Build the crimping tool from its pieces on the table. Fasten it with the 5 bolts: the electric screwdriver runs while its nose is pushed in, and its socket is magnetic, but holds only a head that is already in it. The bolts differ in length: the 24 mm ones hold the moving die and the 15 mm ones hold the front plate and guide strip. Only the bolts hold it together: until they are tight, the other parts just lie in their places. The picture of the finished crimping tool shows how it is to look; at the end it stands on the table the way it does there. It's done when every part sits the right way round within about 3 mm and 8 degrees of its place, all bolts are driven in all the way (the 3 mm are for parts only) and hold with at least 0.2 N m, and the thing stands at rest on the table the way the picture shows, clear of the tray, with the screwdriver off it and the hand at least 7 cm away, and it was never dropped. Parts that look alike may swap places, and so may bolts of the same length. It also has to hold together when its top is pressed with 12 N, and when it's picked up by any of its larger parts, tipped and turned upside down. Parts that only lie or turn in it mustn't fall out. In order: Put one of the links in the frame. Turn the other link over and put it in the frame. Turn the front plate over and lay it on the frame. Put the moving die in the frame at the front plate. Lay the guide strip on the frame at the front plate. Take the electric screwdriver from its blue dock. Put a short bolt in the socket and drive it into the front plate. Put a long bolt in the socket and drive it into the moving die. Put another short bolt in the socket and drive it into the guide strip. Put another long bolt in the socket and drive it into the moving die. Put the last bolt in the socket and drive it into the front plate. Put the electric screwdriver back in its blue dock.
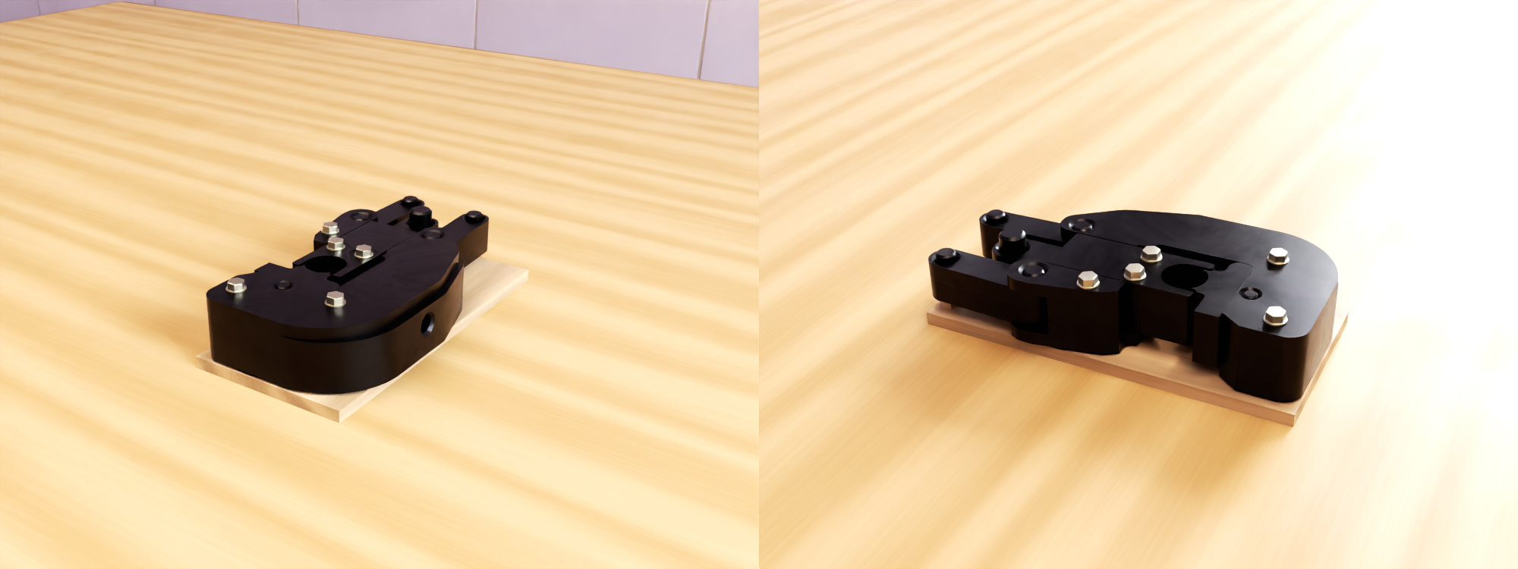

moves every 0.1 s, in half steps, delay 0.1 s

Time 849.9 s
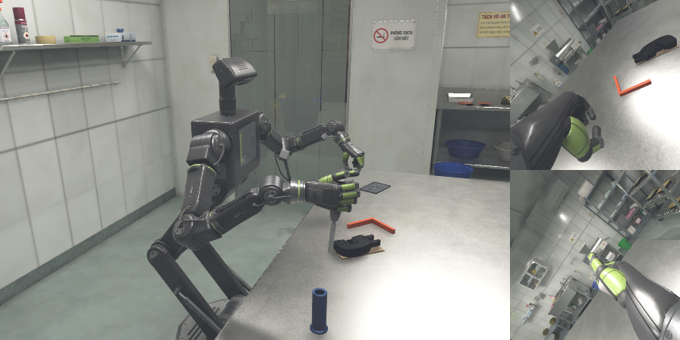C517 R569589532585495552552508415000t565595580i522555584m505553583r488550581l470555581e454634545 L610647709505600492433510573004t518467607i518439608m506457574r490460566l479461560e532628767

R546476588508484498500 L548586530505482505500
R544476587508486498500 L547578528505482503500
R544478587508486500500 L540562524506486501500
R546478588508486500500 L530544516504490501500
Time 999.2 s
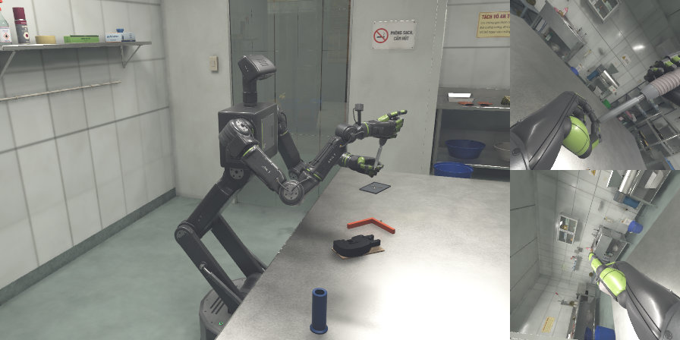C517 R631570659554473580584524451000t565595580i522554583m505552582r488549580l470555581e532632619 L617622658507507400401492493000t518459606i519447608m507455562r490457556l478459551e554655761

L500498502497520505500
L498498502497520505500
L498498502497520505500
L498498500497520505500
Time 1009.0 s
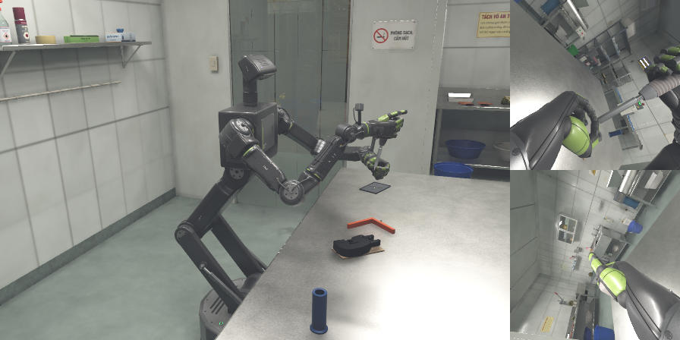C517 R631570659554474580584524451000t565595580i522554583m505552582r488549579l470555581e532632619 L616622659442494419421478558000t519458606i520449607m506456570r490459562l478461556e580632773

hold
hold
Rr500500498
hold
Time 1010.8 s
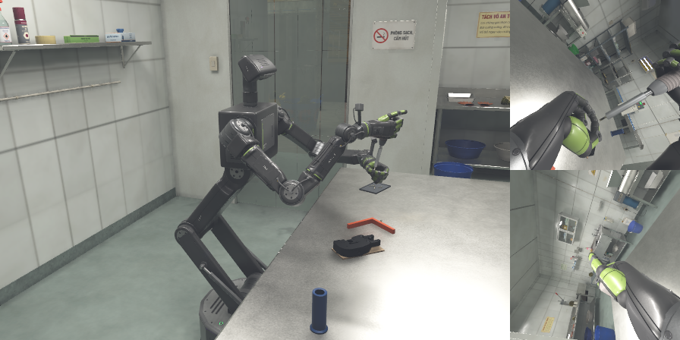C517 R631570659554473580584524451000t565595580i522553582m505551581r488548579l470555581e532632620 L615627660442494419421478558000t518458606i520449607m506456568r490458560l479459555e578634773

Lm500500499r499500499l500500499
Lt501490494i502508495m500500499r500500499
Lm500500499
Li502509495r500500499l500500499
Li502509494m500500499
hold
Li502508495
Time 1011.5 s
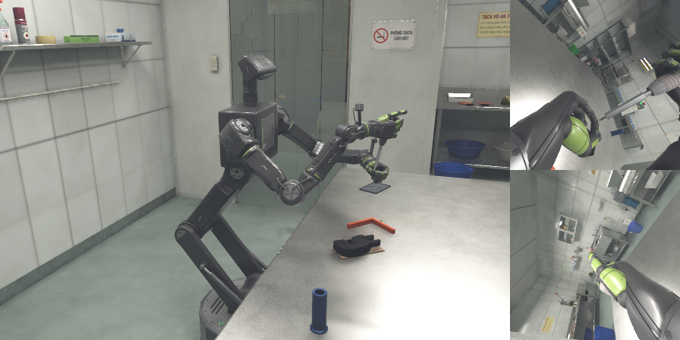C517 R631570659554473580584524451000t565595580i522553582m505551581r488548579l470555581e532632620 L615627660442494419421478558000t518458607i519450608m506456566r490458558l478459553e578634773

Li502509495
hold
Li502508495
Lt501492495i502506496
Lm500500501l501500501
hold
Lt500492495r500500501
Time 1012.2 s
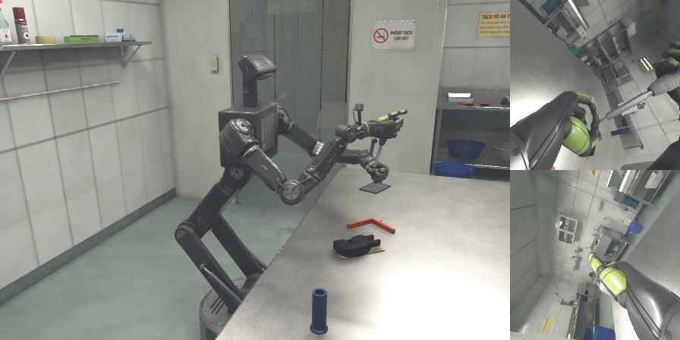C517 R631570659554473580584524451000t565595580i522553582m505551581r488548579l470555581e532632619 L615627660442494419421478558000t518457606i524451607m506456566r490458558l478460553e578634773

Lt500495496i496504497m500500501l500500501
Lt499501498i495496499m500500504r500502503l500500502
Lt500508500i495491501m500500506r500503504
Lt501509501i498490501m500500503l501502504
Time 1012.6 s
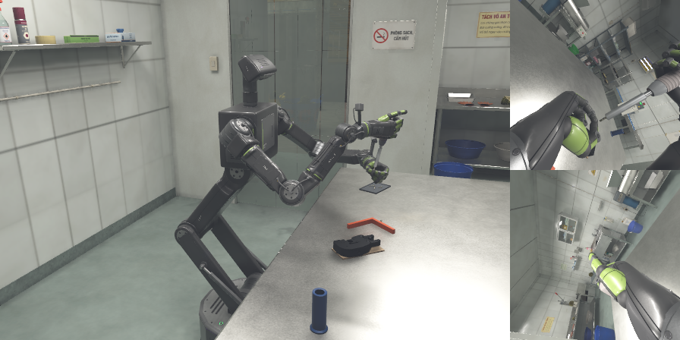C517 R631570659554474580584524451000t565595580i522553582m505551581r488548579l470555581e532632619 L615627660442494419421478558000t517459605i519447607m506456570r490460562l478460555e578634773

Lt501508501i499493501m500500502r500500502
Lm500500502r500500502
Ll500500502
Lm500500502r500499502
hold
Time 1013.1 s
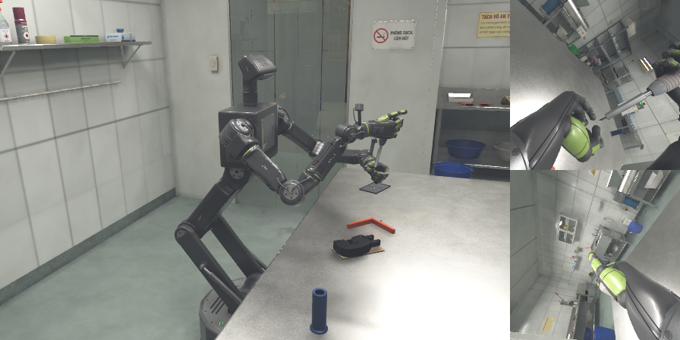C517 R631570659554473580584524451000t565595580i522553582m505551581r488548579l470555581e532632620 L615627660442494419421478558004t518467606i518440608m506456573r490461565l479461559e578634773

hold
L504498507
L510500518
L517504529
L520508536
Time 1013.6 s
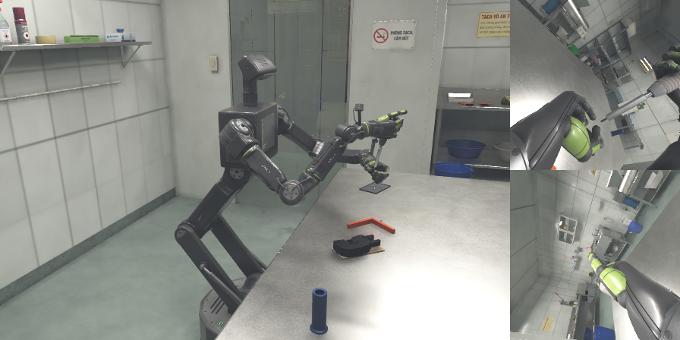C517 R631570659554473580584524451000t565595580i522553582m505551581r488548579l470555581e532632620 L617627662442494419421478558004t518467606i518440608m506457574r490460566l479461560e577634775

L518508535
L514508528
L508504517
hold
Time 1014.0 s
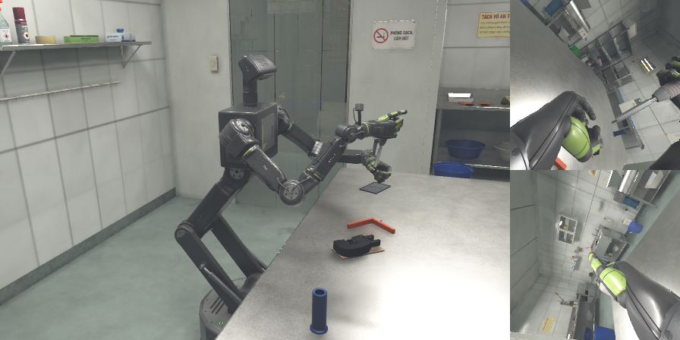C517 R631570659554474580584524451000t565595580i522553582m505551581r488548579l470555581e532632620 L621629669442494419421478558004t518467606i518440608m506457574r490460566l479461560e576635777

L498498500
hold
hold
hold
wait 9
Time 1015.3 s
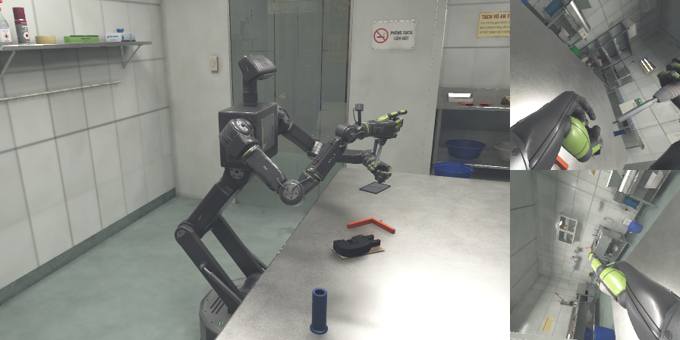C517 R631570659554473580584524451000t565595580i522553582m505551581r488548579l470555581e532632620 L621629669442494419421478558004t518467606i518440608m506457574r490460566l479461560e576635777

hold
hold
hold
hold
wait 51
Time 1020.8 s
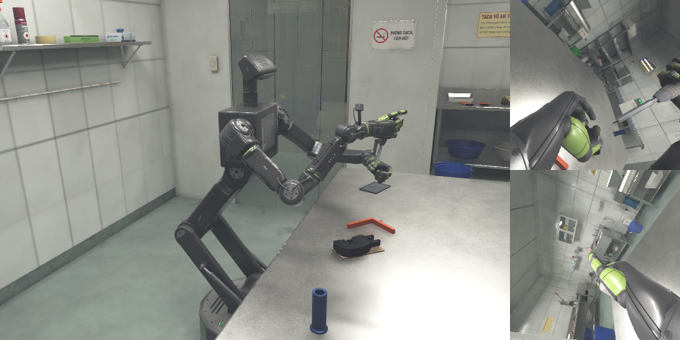C517 R631570659554473580584524451000t565595580i522553582m505551581r488548579l470555581e532632620 L621629669442494419421478558004t518467606i518440608m506457574r490460566l479461560e576635777

hold
hold
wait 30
R493496497 L499498504502500500500
R482494482498500502500 L504504518507500494500
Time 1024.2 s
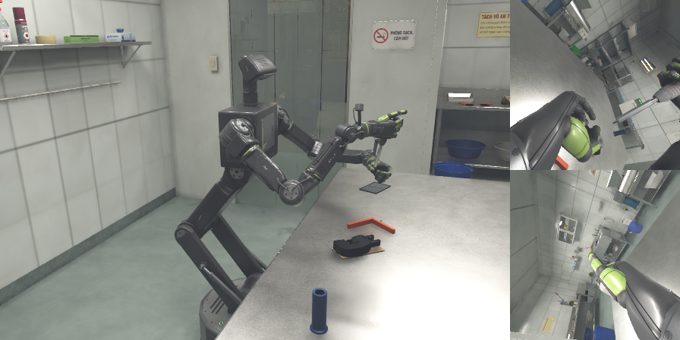C517 R631570659554474580584524451000t565595580i522553582m505551581r488548579l470555581e532632619 L621629669442494419421478558004t518467606i518440608m506457574r490460566l479461560e576635777

R469492460495502507500 L509508533512500489500
R454492441494502510500 L513514548519500485500
R443490429494502512500 L516518562524500480500
R440488423495502513500 L518518572528502477500
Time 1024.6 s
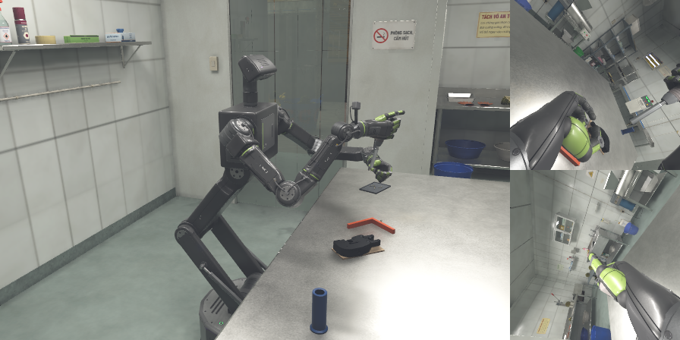C517 R624569650557478580582527449000t565595580i522553582m505551581r488548579l470555581e525630610 L624633678443508419419478555004t518467606i518440608m506457574r490460566l479461560e577630785

R439486421492502512500 L519518578528502477500e505460550
R441486419492502512500 L519522578530502477500
R441488419493502514500e444468441 L517522578530500477500
R439488419493500514500 L519522576529500475500
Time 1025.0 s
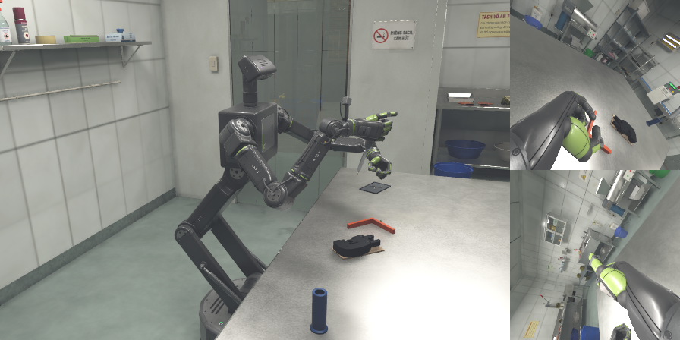C517 R611567632560487579578532446000t565595580i522553582m505551581r488548579l470555581e514625597 L629639694445535424416481551004t518467606i518440608m506457574r490460566l479461560e577622796

R437490418492500512500 L521522575529502475500
R439490417492502512500 L521526575530502477500
R441488417493502514500 L519526576530500477500
R441492419492504512500 L517524574530500477500
